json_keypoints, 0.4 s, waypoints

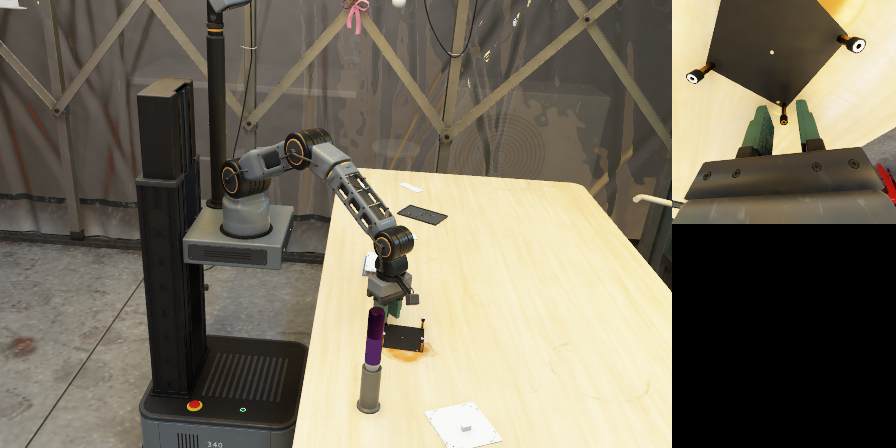R 478 -402 795, 0 0 -100, -77 -64 0, 30. Base. Camera 392 -1709 1613, -3 91 -41, 100 6 5
{"arm": {"points": [478.0, -402.1, 915.1, 497.6, -386.3, 795.1, 459.1, -418.3, 795.1]}, "base": [0.0, 0.0, 0.000]}

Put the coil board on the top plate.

{"arm": {"points": [477.0, -402.7, 912.1, 485.6, -395.5, 792.2, 470.3, -408.5, 792.0]}}
